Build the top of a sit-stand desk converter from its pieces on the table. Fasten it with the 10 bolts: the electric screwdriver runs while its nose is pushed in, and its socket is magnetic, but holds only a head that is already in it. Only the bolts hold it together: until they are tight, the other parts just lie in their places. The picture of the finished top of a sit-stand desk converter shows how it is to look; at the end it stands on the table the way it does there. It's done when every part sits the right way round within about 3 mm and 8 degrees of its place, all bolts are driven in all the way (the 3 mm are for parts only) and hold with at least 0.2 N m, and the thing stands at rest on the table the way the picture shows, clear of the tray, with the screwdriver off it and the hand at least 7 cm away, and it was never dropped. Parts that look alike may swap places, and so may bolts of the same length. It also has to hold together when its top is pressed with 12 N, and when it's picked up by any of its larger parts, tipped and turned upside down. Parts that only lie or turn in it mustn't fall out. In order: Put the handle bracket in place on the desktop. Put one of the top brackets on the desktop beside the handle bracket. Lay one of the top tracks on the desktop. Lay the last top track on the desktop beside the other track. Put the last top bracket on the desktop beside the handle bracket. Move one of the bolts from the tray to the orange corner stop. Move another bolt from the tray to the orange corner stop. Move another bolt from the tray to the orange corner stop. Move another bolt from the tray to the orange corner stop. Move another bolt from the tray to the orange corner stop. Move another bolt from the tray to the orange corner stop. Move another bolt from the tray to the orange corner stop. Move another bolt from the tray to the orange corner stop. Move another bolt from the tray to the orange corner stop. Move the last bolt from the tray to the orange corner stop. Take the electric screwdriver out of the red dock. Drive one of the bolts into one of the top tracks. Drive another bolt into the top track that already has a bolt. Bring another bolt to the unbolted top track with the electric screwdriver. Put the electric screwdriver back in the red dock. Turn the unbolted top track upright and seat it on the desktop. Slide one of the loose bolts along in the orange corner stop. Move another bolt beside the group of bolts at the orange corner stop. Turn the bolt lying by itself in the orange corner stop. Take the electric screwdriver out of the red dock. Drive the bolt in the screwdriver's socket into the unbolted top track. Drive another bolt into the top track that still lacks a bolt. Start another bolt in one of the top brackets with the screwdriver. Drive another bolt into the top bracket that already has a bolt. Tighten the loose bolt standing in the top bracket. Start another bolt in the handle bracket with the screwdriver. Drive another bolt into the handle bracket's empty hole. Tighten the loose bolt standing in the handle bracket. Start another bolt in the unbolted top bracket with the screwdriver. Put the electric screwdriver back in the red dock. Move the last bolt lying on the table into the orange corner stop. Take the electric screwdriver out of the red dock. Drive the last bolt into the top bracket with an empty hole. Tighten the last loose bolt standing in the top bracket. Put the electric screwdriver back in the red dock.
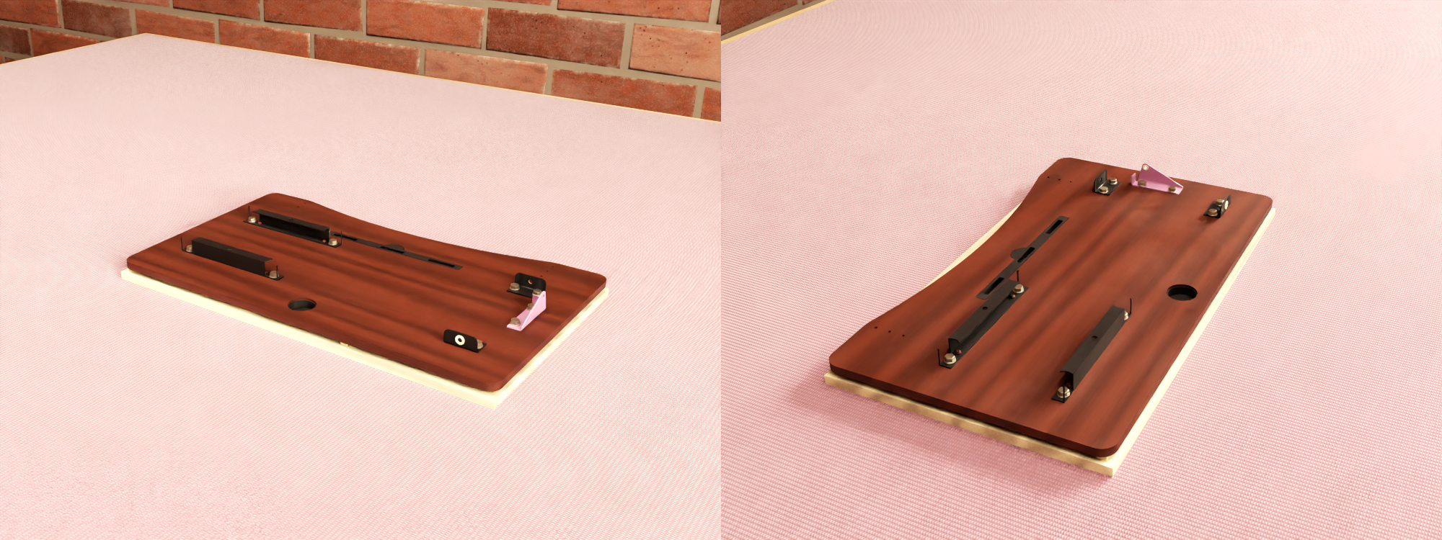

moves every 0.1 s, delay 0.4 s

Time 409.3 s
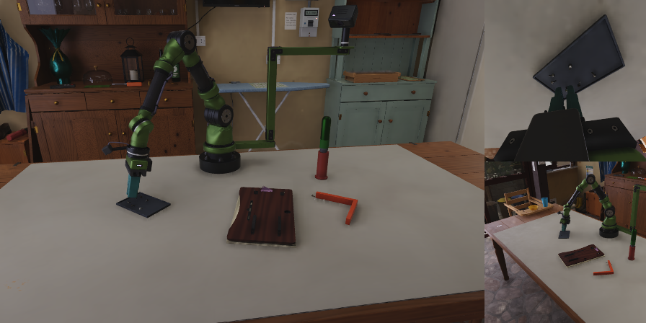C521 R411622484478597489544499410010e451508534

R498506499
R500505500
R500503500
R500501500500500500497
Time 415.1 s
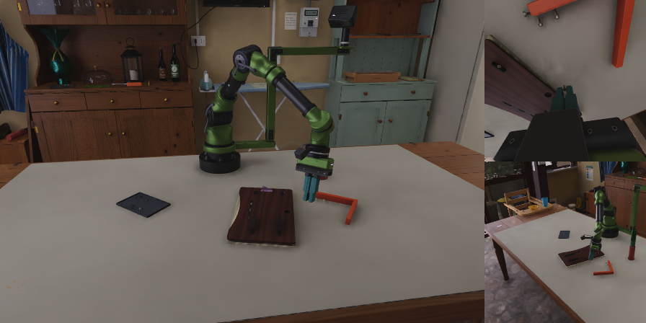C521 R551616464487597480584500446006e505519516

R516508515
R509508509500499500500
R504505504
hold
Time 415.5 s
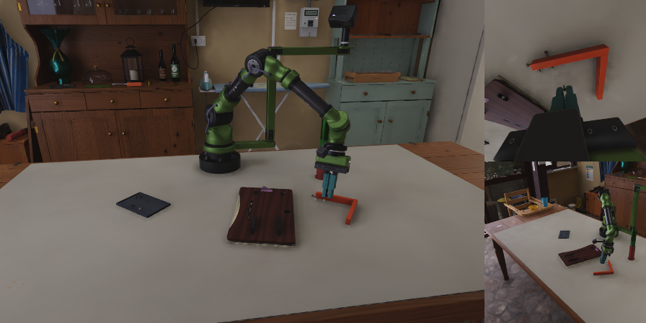C521 R567619475488597479587500451006e514523518

hold
hold
hold
hold
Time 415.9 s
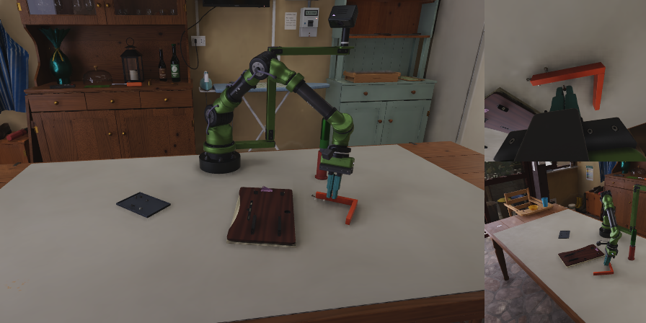C521 R571622479489597479588500452006e518524519

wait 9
R500503501
R501507502
R501510502
R501510502
R501509502
R501506502
R500504501
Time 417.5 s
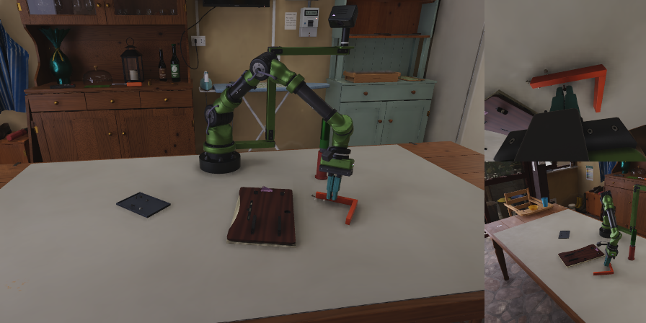C521 R571624479489597479588500452006e518525519

hold
R500500500500500500515
R500500500500500500504
R500499500
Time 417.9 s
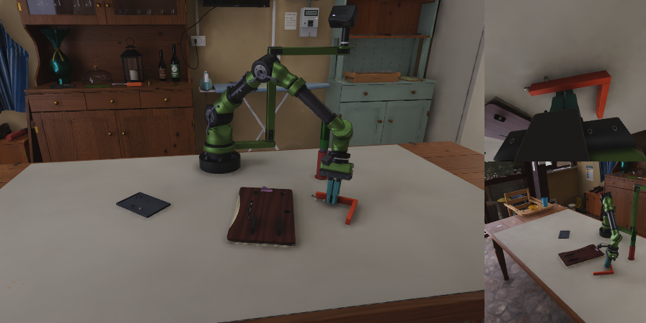C521 R571627480489597479588500452006e520527519

R500496500
R500494500
R500494500
R500495500
hold
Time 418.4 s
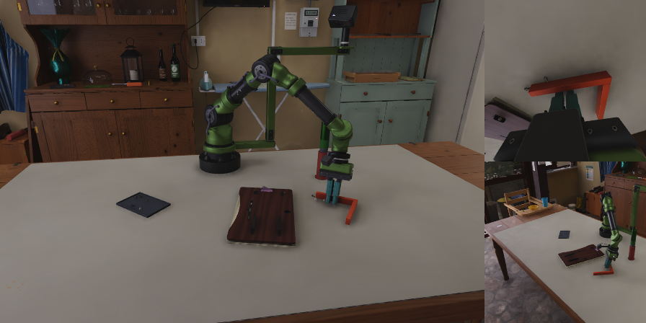C521 R571627480489597479588500452016e520527519

hold
hold
hold
hold
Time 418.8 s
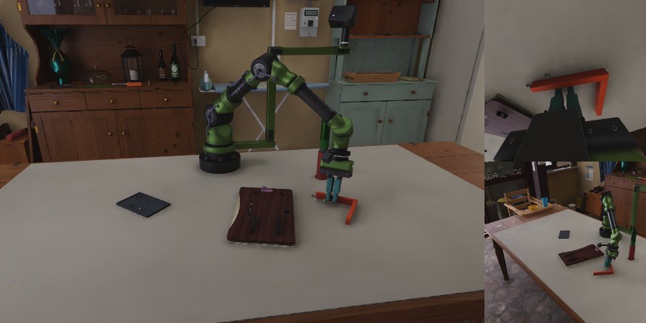C521 R571625480489597479588500452010e519526519

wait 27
R500499499
R497494498
R493489495501502500500
R485487489502503499500
R477487482502504499500
R468488478503505499500
R461489476503507498500
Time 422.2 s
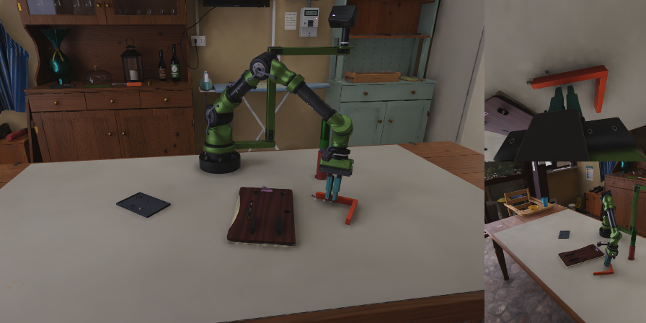C521 R570623479489597479588500452010e518525519

R457490476503507498500
R455492477503507498500
R454493479503508498500
R454494481503508498500
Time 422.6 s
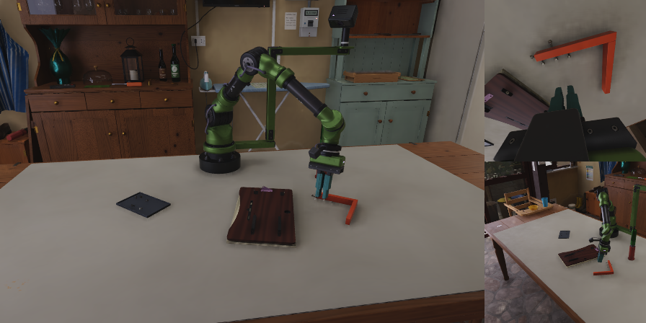C521 R559617471489598483584500446010e511521517

R453494482503507497500
R452495484503507497500
R451497488503508498500
R451498492504508498500
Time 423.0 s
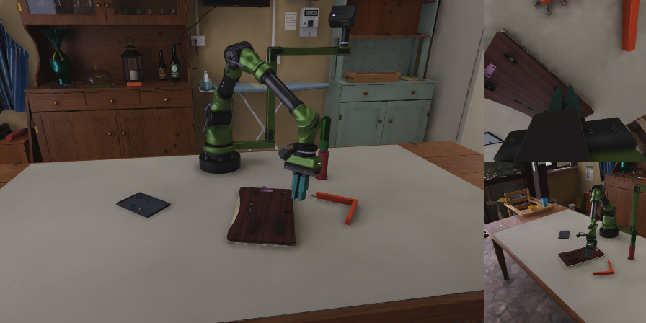C521 R538614462491599489577499436010e498517516

R451498494503508497500
R451499495503508497500
R450500497503508497500
R449500500503508497500
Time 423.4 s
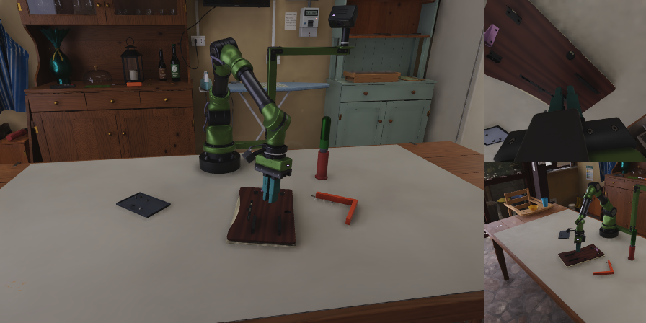C521 R517612456494600494569500428010e487514515

R449500502502508497500
R450501505502508496500
R451501508503508496500
R452501511503508497500
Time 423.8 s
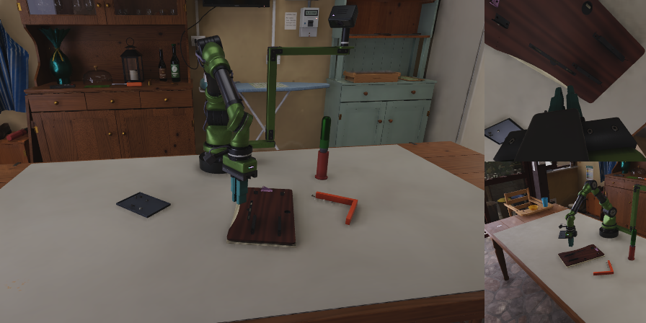C521 R495612455499600499560500420010e476512517

R452501515502508497500
R452501517502508496500
R454502519502509496500
R455503522502509496500
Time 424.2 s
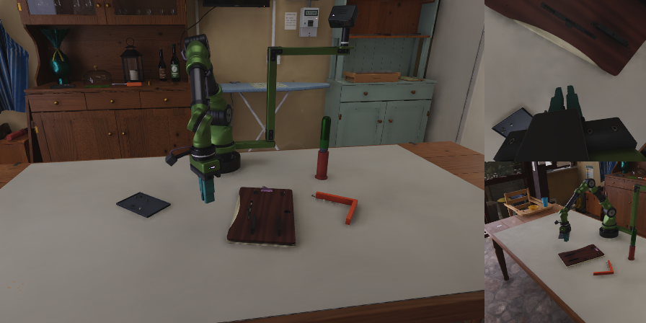C521 R473612458505600502550500413010e466511520

R457504524502508496500
R459506525502508495500
R461507528502509495500
R463508529502509496500
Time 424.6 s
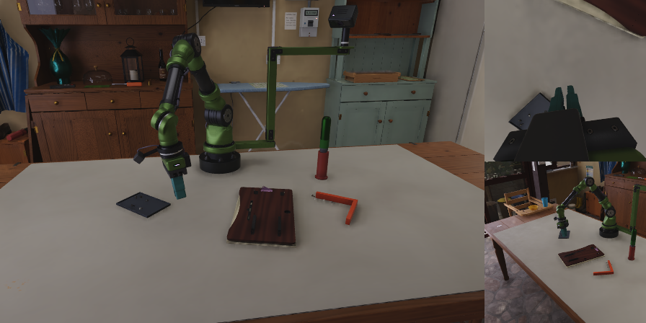C521 R452613466512599504538499407010e457510525

R470511525501507497500e488503505
R478513520501505497500e493504499
R486512513
R493510507500502500500
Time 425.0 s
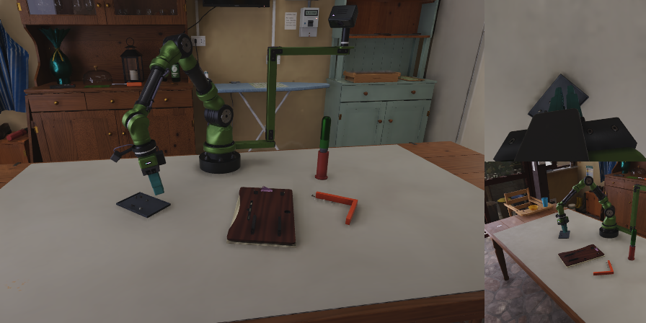C521 R434615478520598505525500403010e449511530

R497505503
hold
hold
hold
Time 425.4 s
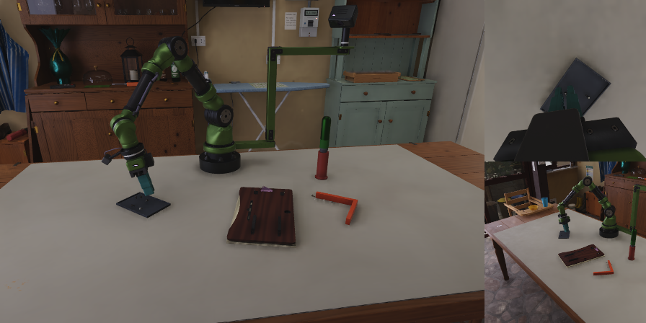C521 R426621486523597504519500402010e444512531

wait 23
R500501500500499500500
R500502500500497500500
R500503500500495500500
R500504500500494499500
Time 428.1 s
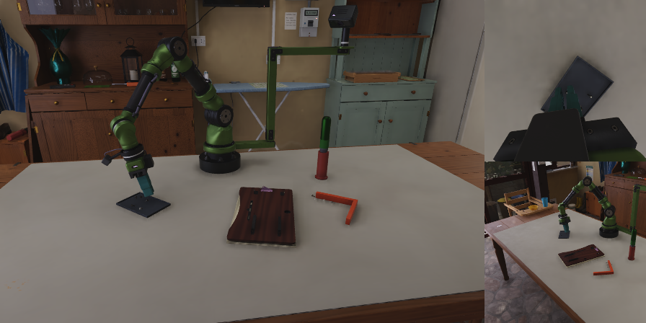C521 R425621486523597504518500402010e444512531

R499506499500494500500
R499508499500496500500
R500509499
R500508500
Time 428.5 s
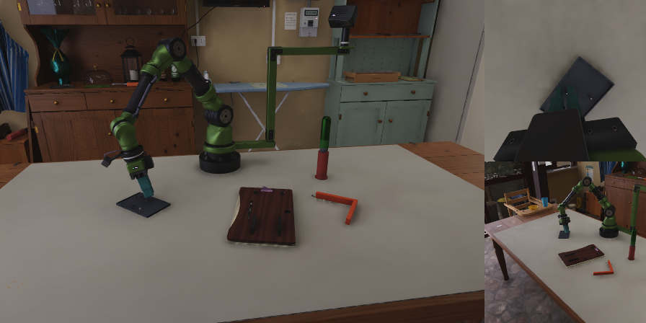C521 R425622486523597505523500403010e443513531

R500506500
hold
R500500500500500500497
hold
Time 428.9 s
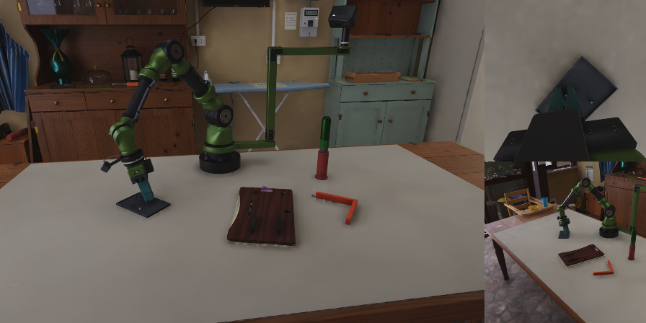C521 R425626486523597506528500404010e441515529

R500500500500500500504
hold
hold
hold
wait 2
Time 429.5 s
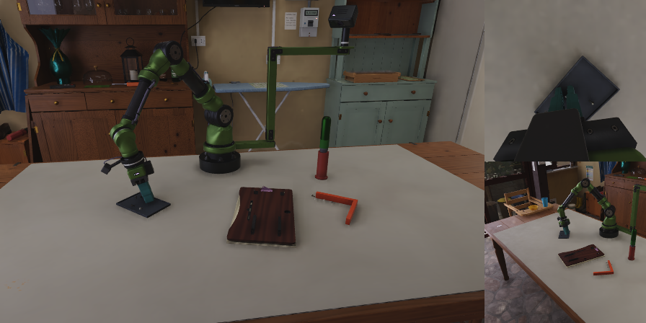C521 R425627486523597506528500404010e441516529

hold
hold
hold
Re495501504
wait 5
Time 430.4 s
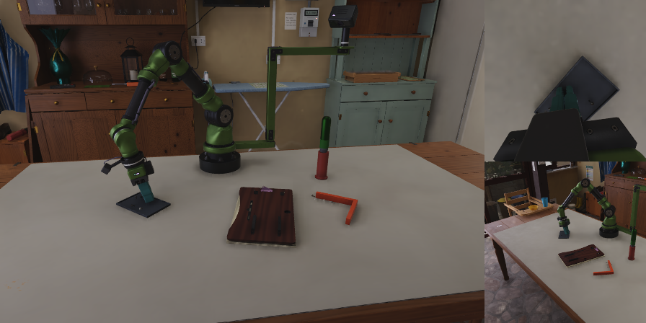C521 R425627486523597506528500404006e440516529

R500498500
R500494500
R501490499
R506487494500499500500
R514486488500497500500
R523487480500495500500
R531488475501494500500
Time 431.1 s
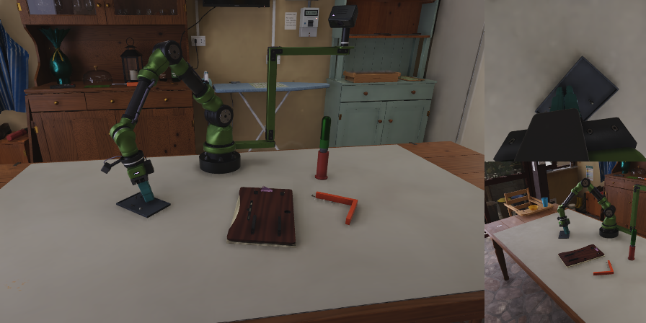C521 R425626486523597506528500404006e440515530

R538491473500493500500
R543493473500493500500
R544495475500493500500
R544496477500492500500e518502485
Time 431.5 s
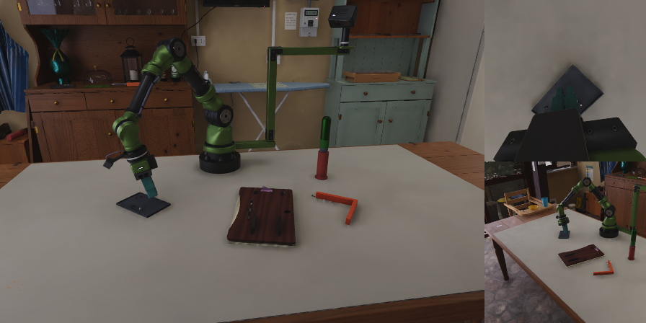C521 R431620481523597507532499405006e444513529

R546496479499492500500
R549496482500493500500
R551496486500493499500
R551497489500493499500
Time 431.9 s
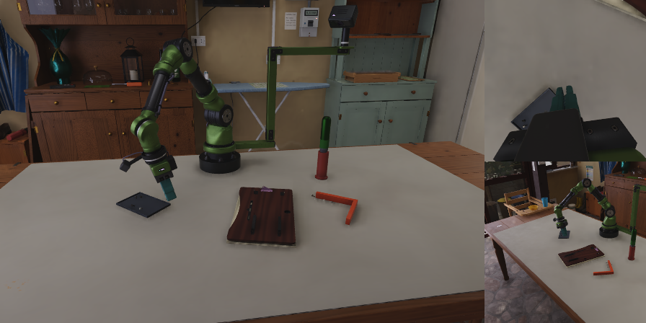C521 R449616469521597510542500409006e450514523

R551498492499493500500
R551499495500493500500
R552500497500493500500
R552501498500493500500
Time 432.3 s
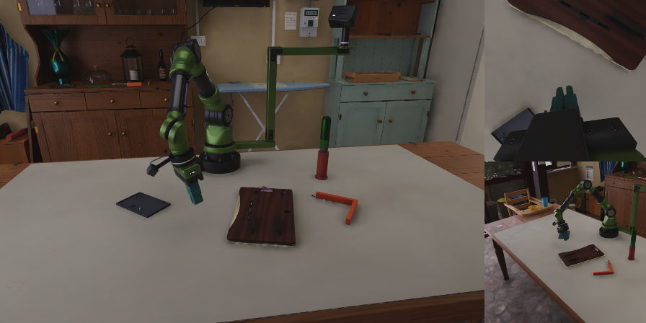C521 R470615460520597513552500415006e459515517

R551501501500493499500
R550501503500493499500
R550501507500494500500
R550501510499494500500e526503497
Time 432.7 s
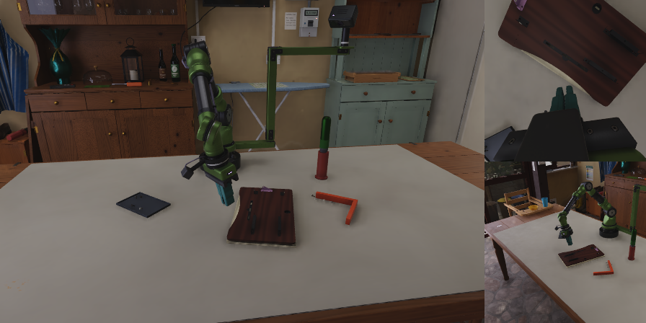C521 R493614457519597515561500421006e467517513

R550501513499493500500
R549501515500493500500
R548501517500494499500
R547501519500494499500
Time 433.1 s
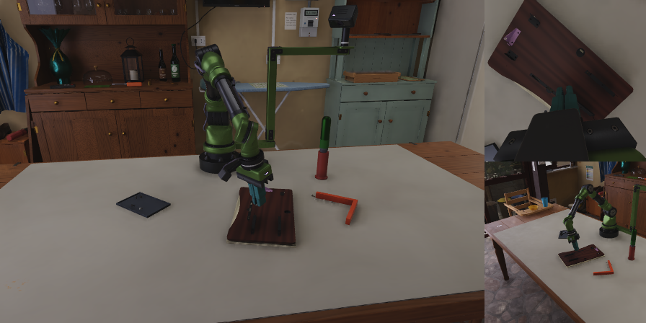C521 R515615458517597517569500427006e477519509

R545501522500493500500
R543502525500493500500
R543503527500494500500
R544504529500494500500
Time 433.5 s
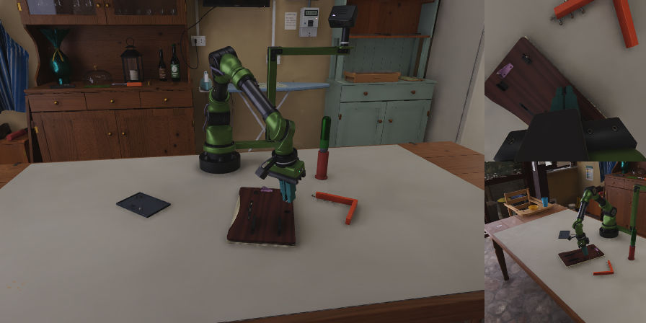C521 R537615465516597518576500435006e488521508

R542507530500494499500
R537508529500494499500
R530508526500495500500
R522508522500497500500
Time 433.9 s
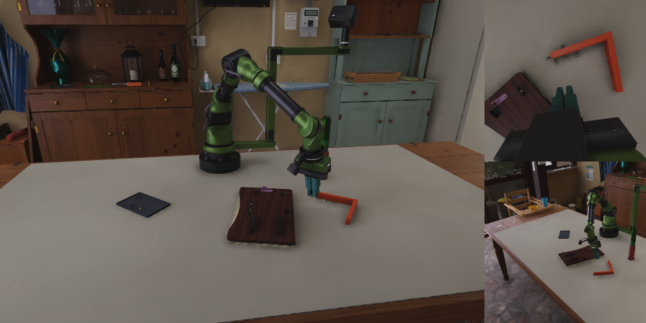C521 R557616475514597520582500443006e498523509

R514508515500498499500
R508508509
R503505504500499500500
R501501500
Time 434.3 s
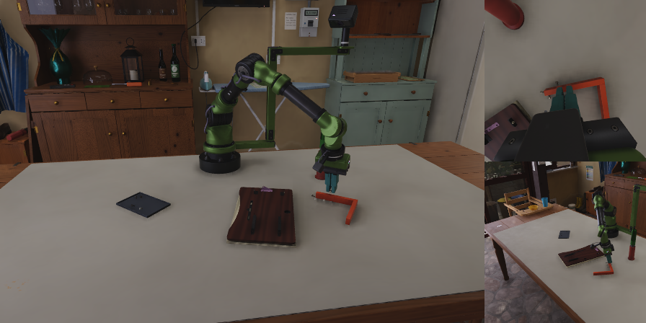C521 R574619487512597521587500450006e508526510

hold
hold
hold
hold
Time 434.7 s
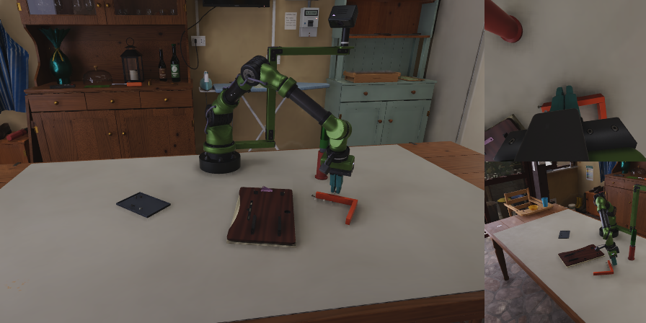C521 R578622492512597521588499452006e511528511

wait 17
R499503500
R498507500
R498510499
R498510498
R499508498
